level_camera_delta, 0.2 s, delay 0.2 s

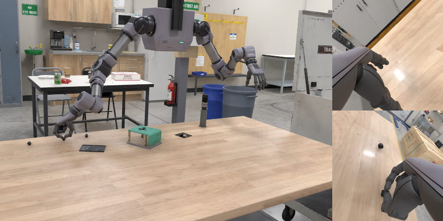R -484 547 1593, 0 100 0, -99 0 -10, 0, tips 15 35 108, 22 54 110, 5 44 68, -12 41 61, -27 39 55. L 528 289 1958, 0 100 0, -34 0 94, 96, tips 15 12 123, 26 -105 124, 5 -106 125, -16 -106 122, -40 -102 103. Base. Camera 560, 1 23 97, 100 -6 0

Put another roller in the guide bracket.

R501495500500500500501t501504499i500498499m500500500r500500500l500500500 L500500500
